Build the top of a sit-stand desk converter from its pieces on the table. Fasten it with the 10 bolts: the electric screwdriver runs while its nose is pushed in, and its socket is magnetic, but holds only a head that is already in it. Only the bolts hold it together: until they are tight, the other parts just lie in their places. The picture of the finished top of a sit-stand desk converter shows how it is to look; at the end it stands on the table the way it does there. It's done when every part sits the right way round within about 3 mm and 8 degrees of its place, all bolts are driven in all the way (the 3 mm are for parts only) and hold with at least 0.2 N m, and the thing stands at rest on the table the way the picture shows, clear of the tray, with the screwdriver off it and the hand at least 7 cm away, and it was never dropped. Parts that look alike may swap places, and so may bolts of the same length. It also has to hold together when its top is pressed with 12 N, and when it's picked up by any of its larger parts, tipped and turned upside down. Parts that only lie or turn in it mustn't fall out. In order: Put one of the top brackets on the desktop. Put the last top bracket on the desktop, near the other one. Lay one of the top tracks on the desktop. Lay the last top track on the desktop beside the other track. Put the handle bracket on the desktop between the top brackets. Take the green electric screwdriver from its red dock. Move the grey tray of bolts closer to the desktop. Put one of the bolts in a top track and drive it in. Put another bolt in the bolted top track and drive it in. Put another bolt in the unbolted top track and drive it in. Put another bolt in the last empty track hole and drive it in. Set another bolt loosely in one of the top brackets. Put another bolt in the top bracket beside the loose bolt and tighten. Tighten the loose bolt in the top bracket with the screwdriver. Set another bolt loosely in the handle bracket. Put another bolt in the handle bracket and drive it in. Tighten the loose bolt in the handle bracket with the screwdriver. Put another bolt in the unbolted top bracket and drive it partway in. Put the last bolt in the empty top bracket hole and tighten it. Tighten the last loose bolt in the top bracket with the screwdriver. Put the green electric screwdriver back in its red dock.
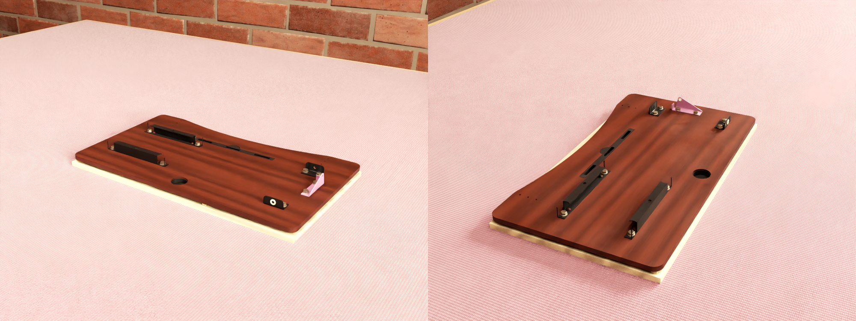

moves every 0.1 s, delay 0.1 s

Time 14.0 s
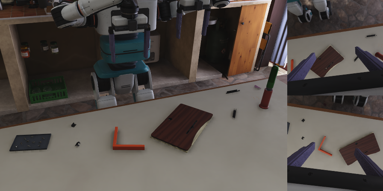C531 R487610507500600500594500534128e420571525 L559603563500600500594500535128e602568616

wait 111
B503500501
R501500500 L501500501 B513500504
R504501500500499500500 L502500502500499500500 B527500508
R507502498 L504501501 B541500511
R507502498501499500500 L504502502501499500500 B550501514
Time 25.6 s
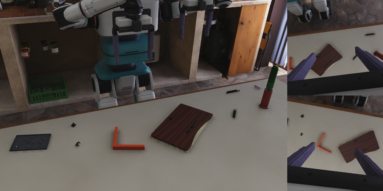C531 R495610498500600499593500537128e428571514 L565603556500600499593500538128e607568609

R506501500500498500500 L503501503501498500500 B553501515
R504500501 L502500503 B549501514
R500499501500500500500 L500500501500500500500 B540500512
R497499501 L498499499 B526500508
R494499500500501500500 L497499498499502500500 B510500503
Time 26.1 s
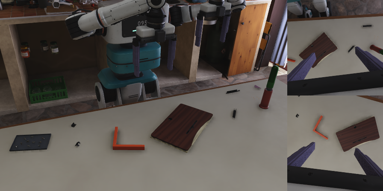C531 R512610477500600500590500543128e442571492 L577604540500600501590500544128e616569596

R492498501500502500500 L496499498
R493498501 L496499498500501500500
R496500499 L498500496500501500500
L500501497
hold
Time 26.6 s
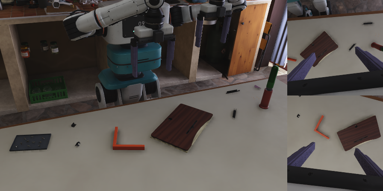C531 R509610476500600500591500541128e441572489 L576604537500600500591500541128e616568592

hold
hold
hold
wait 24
L500500499
L499501498499498500500
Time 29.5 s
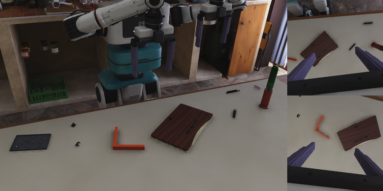C531 R509610476500600500591500541128e441572489 L577603537500600500591500541128e616568592

L499503495498497500500
L499504493496495500500e500497503
L498505490495493499500
L497506487494492499500e499496504
L497507485493490500500
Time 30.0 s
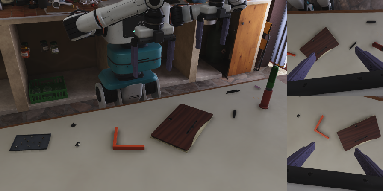C531 R509610476500600500591500541128e441571489 L576605534501600495588502548128e616568593

L497507483491489501500e500495507
L497508481490488501500e500493509
L497509479489487502500e500494508
L496509477488487503500e500495509
L495508476487487504500e499494510
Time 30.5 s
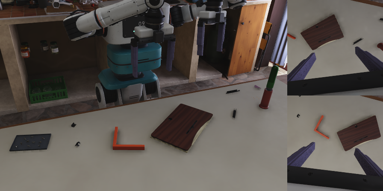C531 R509610476500600500591500541128e441571489 L574610524502598478575513565128e616565596

L494507477486486505500e499495511
L494506477485486507500e500495512
L492506478485487509500e500494513
L489506479485488511500e500494513
L486504481485490513500e500495514
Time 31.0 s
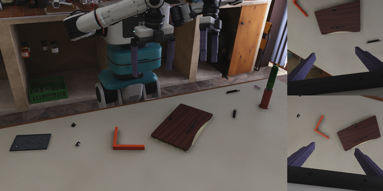C531 R509610476500600500591500541128e441571489 L570614510499587451550542576128e616561603

L482503485486491516500e499496515
L478502489487492518500e499496516
L474500493487494520500e499497516
L471495496488498522500e500498516
L469488496486504519500e501499515
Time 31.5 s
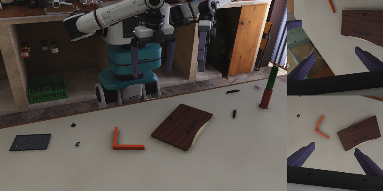C531 R509610476500600500591500541128e441572489 L557615504481569430519572566128e615558611

L471476491480513509500e501502511
L476461484470523493500e503506506
L484451479462528477500
L489451481458528466500
L491455487456526460500
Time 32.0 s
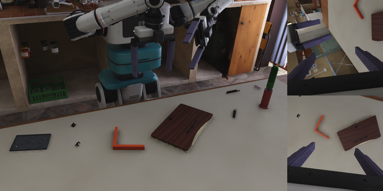C531 R509610476500600500591500541128e441571489 L545596496454532417544589511128e616561614

L491462494456524458500
L491471501456522457500
L491481507457521456500
L489489514457521456500
L485497522458524456500
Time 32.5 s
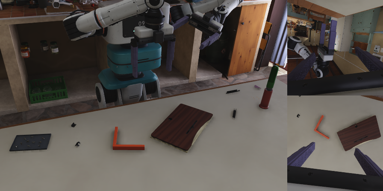C531 R509610476500600500591500541128e441571489 L540580495435510425576517437128e618565612

L481506532459527456500
L478515543460530457500
L481523551462533458500e499500505
L489530553466534460500
L499536550470534462500
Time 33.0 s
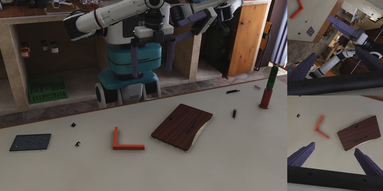C531 R509610476500600500591500541128e441572489 L530587518413529460497416446128e619568614

L511539546474534463500
L522539540477533465500
L531537534481531467500
L537533529485529469500
L542528524488527471500
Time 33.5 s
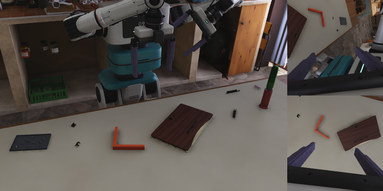C531 R509610476500600500591500541128e441572489 L539606539428568486431428505128e619568616

L544522520490525472500
L545517517493522474500
L544512514496519477500
L541508512498517479500
L538504510499515481500
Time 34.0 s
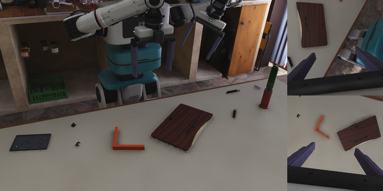C531 R509610476500600500591500541128e441572489 L566618550469595496419476554128e619568619

L533500508500512483500
L528499507500509486500
L523498506501508489500
L519498505501506491500
L513498504501504493500
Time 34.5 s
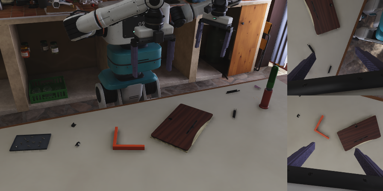C531 R509610476500600500591500541128e441572489 L582618553493600499427496569128e619568620

L507499502501502496500
L503499501
L501500500
hold
hold
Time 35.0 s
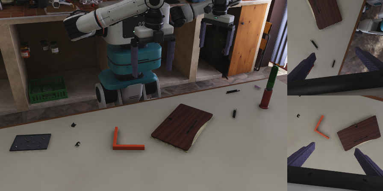C531 R509610476500600500591500541128e441572489 L586618554500600500430500571128e619568620

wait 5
R498502500500502500460 L500503500500500500460
R494506499500506500460e490496500 L500509500500500500460
R487512498500513500460e480491501 L500518500500500500460
R478518497500521500500e470489503 L499530500
R471525497500528500467e463493503 L499541500500500500460
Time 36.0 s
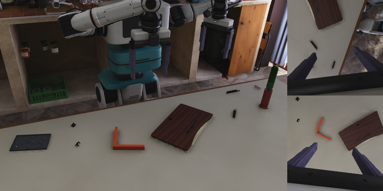C531 R505614476500600500596500527102e437570489 L586624554500600500430500571111e619569620

R466530497501534500500 L500548501500500500460
R463533497501538500500 L500552501
R461534496500539500500 L500553500
R462534496500538500500e461513507 L500550500
R463534496500538500500 L500544500499500500500
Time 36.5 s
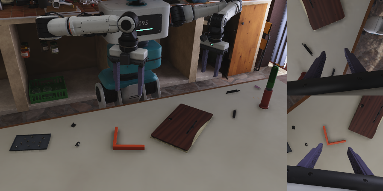C531 R485631474500600500592500460080e415573491 L586652554500600501430500571060e622578620

R463533496500539500500 L500536500
R462534496500539500500 L500525500
R462534495501538500500 L500514500e501509500
R462534495501538501500
R462533496500539501500 L500501500
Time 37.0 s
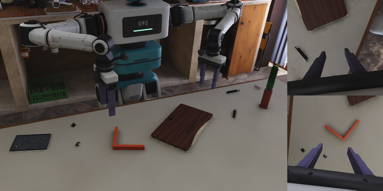C531 R464651472500600500540500409080e396582498 L586666555500600500430500571060e623583618

R462533496500539500500
R462533495500538500500
R462534495500538500500
R464533496499536500500
R468529497499532501500
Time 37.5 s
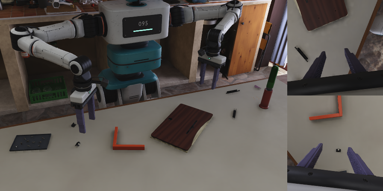C531 R443670470500600500468500405080e381591508 L586666554500600500430500571060e623584618

R475523497500526501500
R483515497500517500500
R490509499500510500500
R495503500
hold
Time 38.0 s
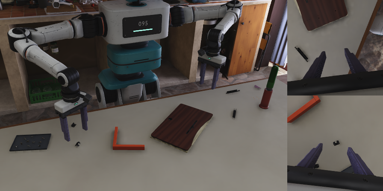C531 R432679469500600500436500423080e376594514 L586666554500600500430500571060e623584618

hold
hold
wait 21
R500501500500500500467
R500502500500497500500
R499504499500493500500
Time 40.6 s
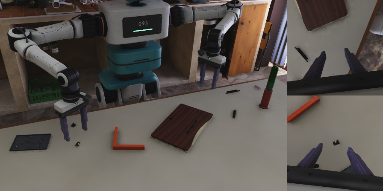C531 R432679469499600500438500422068e376594514 L586666554500600500430500571060e623584618

R497507499500486500500
R496510499500479500500
R495511499500475500500
R495511498500474500500
R496510499500480500500
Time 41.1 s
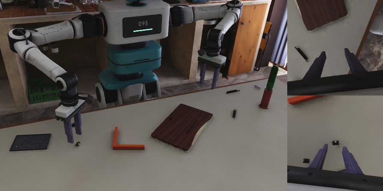C531 R430684469499600500468500405047e376595514 L586666554500600500430500571060e623584618

R498506499500486500500e500497500
R499503499500492500500 Le500501500
Re500499500
hold
hold
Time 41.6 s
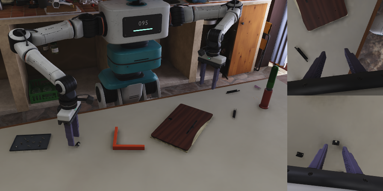C531 R430686468499600500486500401047e376595514 L586666554500600500430500571060e623584618

hold
hold
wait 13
R500501500500500500497
R500502500500500500496
R500504500500500500508
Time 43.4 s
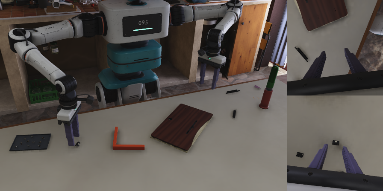C531 R430687468499600500485500401043e376595514 L586666554500600500430500571060e623583618

R500506500500501500497
R500507500
R500508500
R500507500
R500504500500500500497
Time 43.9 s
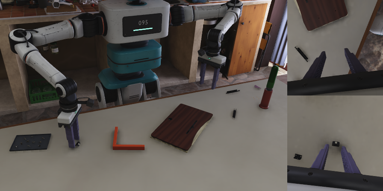C531 R429690468499600500485500401040e377595513 L586666554500600500430500571060e623583618

R501502500
R500502500500500500497
hold
hold
R500500501500500500497
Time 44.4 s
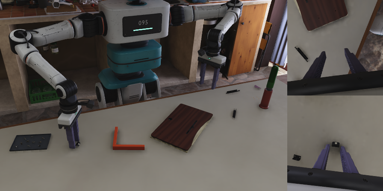C531 R429691468499600500485500401034e377596513 L586666554500600500430500571060e623583618

hold
R500500500500500500497
hold
R500500500500500500497
hold
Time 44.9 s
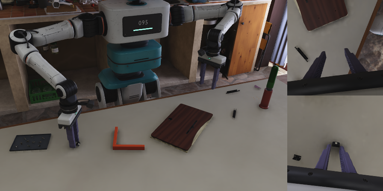C531 R429691468499600500485500401025e377596513 L586666554500600500430500571060e623583618

R500500500500500500497
hold
R500500500500500500497
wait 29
R500500500500500500495 L500500500500500500495
R500498500 L498500497499502502500
R500495500 L494500494499505504500
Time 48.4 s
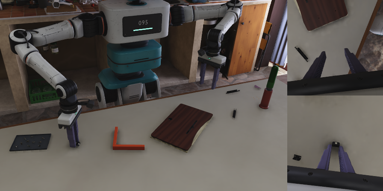C531 R429691468499600500485500401023e377596513 L585666554500600500430500572060e623583618

R502491500500500499500 L488500488497510507500
R504487501 L481500481495515511495
R510484505502499496500 L475500476492519515500
R519485509505499493500 L470500472489523518495
R530488513508498489500 L468499469487525518500
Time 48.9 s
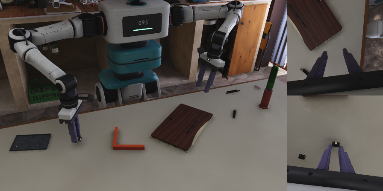C531 R433685470504600502485503401023e376595514 L575666545478597493453495588045e623584615

R541491517510497486500 L467499467485525518495
R548493520512497483500 L466498467482524519500e500509483
R551493522512497481500 L467498468480523518495
R551493522511497481500 L468497468478521517500
R551493522511497481500e512505489 L468496468477520517495
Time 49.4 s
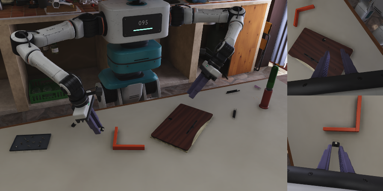C531 R460680481535590524497527404023e381597509 L555665526439577483500521598035e623591604

R551492521512497480500 L468496468475519517500
R551492520511497480500 L468496468474517516495
R550492521511498480500 L469496470473514515500
R550490521511498480500 L469496471473512515495
R549490520510498480500e519519490 L471498474476510512500
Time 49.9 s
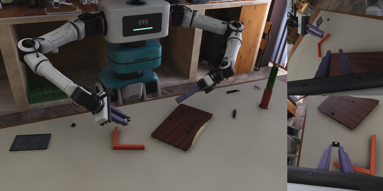C531 R489675492563564544516545412023e389604503 L537663509413544477514566574020e618610592

R549491520510498480500 L472500478481507509495
R545491519509499481500 L476501484487504506500
R538492517508500484500 L480503489493502504495
R528493512506500488500 L486503493497500502500
R519496508504500492500 L491503497
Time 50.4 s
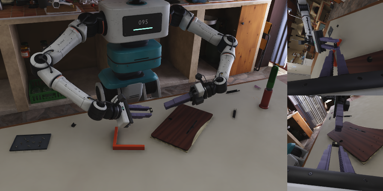C531 R510671501577536553532550419023e398615500 L525664501407529477511581557010e612621585

R511498504502500495500 L495502499
R504499502501500498500
hold
hold
hold
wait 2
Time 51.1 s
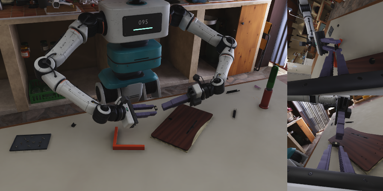C531 R514670502579529554535550421023e402619499 L524665500407529476511581557010e611622584

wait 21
L498500500
L496501499
L494502499499500500500e500500497
Re500498498 L492502499499499501500
R500500500 L491502498
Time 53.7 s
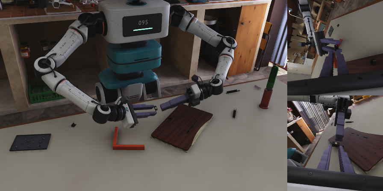C531 R514670502579529554535550421023e401619499 L521665500407528476510582556010e610623583

L492503498
L493502498
L494502498
L496502499
L498501499
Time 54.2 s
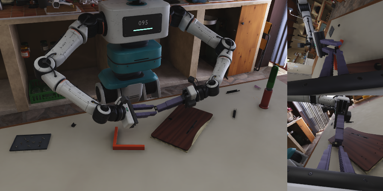C531 R514670502579529554535550421023e402619499 L517666499407528475510582556010e609624581

hold
L499500500
L499500500500500500497
L500500500500500500508
L500500500
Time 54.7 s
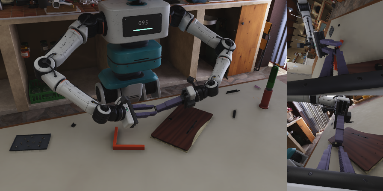C531 R514670502579529554535550421023e402619499 L517666499407528475510582556010e609624581

L500500500500500500508
L500500500500500500497
L500500500500500500497
hold
hold
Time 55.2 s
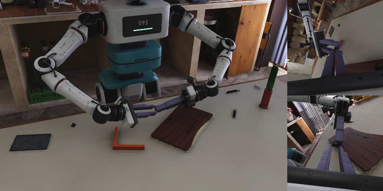C531 R515670502579529554535550421023e402619499 L517666499407528475510582556001e609624581

L500500500500500500497
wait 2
L500500500500500500508
hold
L500500500499500500490
hold
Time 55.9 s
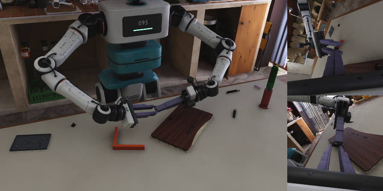C531 R514670502579529554535550421023e402619499 L517667499407528475510582556000e609624581

hold
hold
hold
hold
hold
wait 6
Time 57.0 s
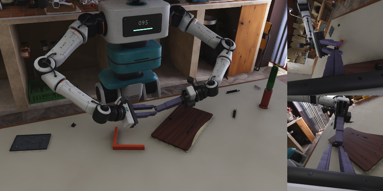C531 R514670502579529554535550421023e402618499 L517667499407528475510582556000e609624581

hold
hold
R500500500500500500514
R500500500500500500511
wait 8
R499500499
R497499498
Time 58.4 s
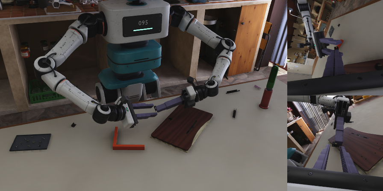C531 R514670502579529554535550421034e402618499 L517667499407528475510583556000e609625581

R493498495
R489496493500500501500
R483496492500500503500
R476498492499501506500
R468501494498502511540 L501500499502499499500
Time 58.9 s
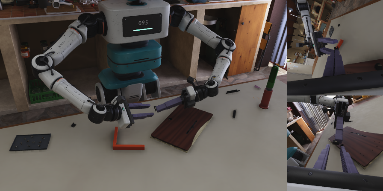C531 R508668499578532553533551421034e397615500 L517667499407528475510583556000e609625581

R461504497498504516540 L502501497506498498500
R456506499498505520540 L504502495510496496500
R451508501497506523540 L507505491517494493500
R448509502496507525538 L510507488523491490500
R447509502495508525500 L512507486528488488500
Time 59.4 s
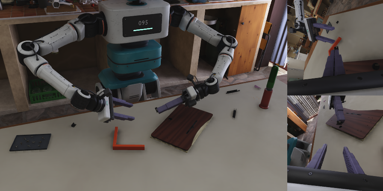C531 R487671499568557545510554417063e384604507 L519668497411538475511571569000e610618578

R446509502495509524500 L513508485530484487500e493448469
R447509502494509524500 L515508484530481486500
R447508501493510523500 L516508484528480485500
R447507501493511523500 L516508484526478484500
R446507501492512522500 L517507485525476484500
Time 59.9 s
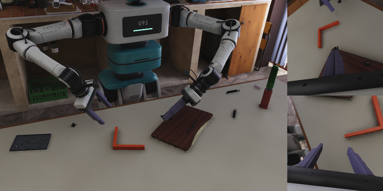C531 R454676500539589525467538414080e368594526 L527673487435574481493519598000e600587558

R446507500491512521500 L517506485523474483500
R449506500491512520500 L517506485520473482500e461475474
R455504500492510518500e492497520 L517505485518472482500e466491478
R465503500493508514500 L517506485516471482500e468502480
R476502499495506509500 L516506486513472482500e467509481
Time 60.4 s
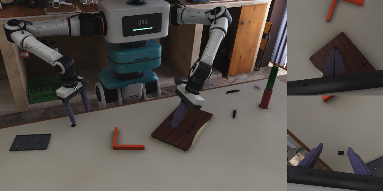C531 R427679501507600504440507420080e362592539 L537676479471595491446492584000e580578545

R485502501497503506500 L513507488510474483500e469514484
R493500500 L510509491507479486500
L508510493504485490500e479516491
R500500500500500500500e500500499 L505512497502492494500
R501500500 L502511499501497497500e496512498
